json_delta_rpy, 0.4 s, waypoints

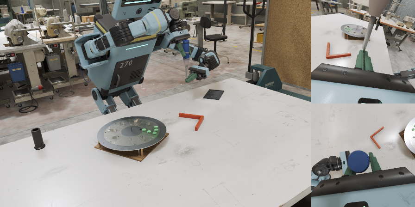R 521 50 308, 50 0 -87, 0 -100 0, 34. L 519 61 157, -1 -97 -26, -100 1 0, 2. Base. Camera 1489 -1026 645, -69 60 -39, 67 74 -6

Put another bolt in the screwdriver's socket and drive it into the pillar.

{"right": {"position": {"x": -0.5, "y": -0.7, "z": -4.9}, "rotation": {"roll": -0.1, "pitch": -0.1, "yaw": -0.1}, "grip": 0.00}, "left": {"position": {"x": 0.0, "y": 0.0, "z": 1.0}, "grip": 0.00}, "base": {"forward": -0.1, "left": 0.0, "turn_left": 0.0}}
